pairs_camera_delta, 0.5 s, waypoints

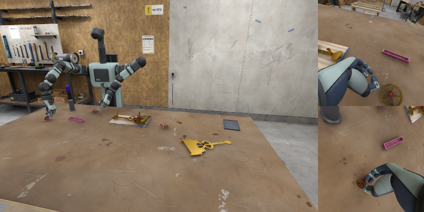R -809 61 1260, -53 80 28, 83 56 -3, 14, tips 13 26 104, 20 53 105, 6 52 106, -9 34 56. L -468 0 1345, -78 59 22, -30 -66 69, 2, tips 15 -29 91, 15 -50 92, 5 -37 62, -9 -34 55. Base. Camera 526, 0 -94 -34

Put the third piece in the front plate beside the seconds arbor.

R: position x=-7 y=+7 z=+3 rotation rx=-0.3 ry=+0.1 rz=-0.3 grip=-1 thumb thumb_x=+0 thumb_y=+0 thumb_z=+0 index index_x=+0 index_y=+0 index_z=+0 middle middle_x=+0 middle_y=+0 middle_z=+0 ring ring_x=+0 ring_y=+0 ring_z=+0 | L: position x=+0 y=+0 z=+0 grip=+1 thumb thumb_x=+0 thumb_y=+1 thumb_z=+0 index index_x=+0 index_y=+0 index_z=+0 middle middle_x=-1 middle_y=+0 middle_z=+0 ring ring_x=+0 ring_y=+0 ring_z=-1 | base forward=+0 left=+0 turn_left=+0.0
